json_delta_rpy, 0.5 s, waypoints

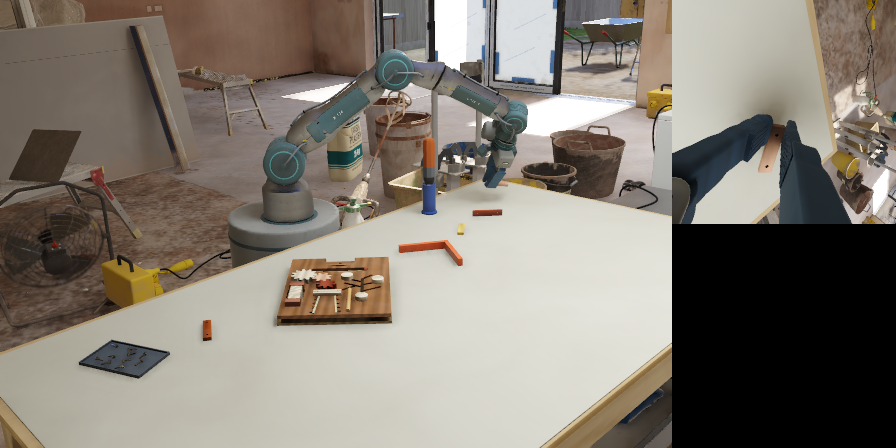R 366 537 58, -46 15 -87, -68 57 46, 16. Base. Camera 1690 -1251 713, -71 62 -34, 67 74 -5

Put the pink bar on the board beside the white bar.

{"arm": {"position": {"x": 65.1, "y": -24.4, "z": 33.7}, "rotation": {"roll": -9.8, "pitch": 24.1, "yaw": -23.6}, "grip": 0.13}, "base": {"forward": 0.0, "left": 0.2, "turn_left": 0.0}}
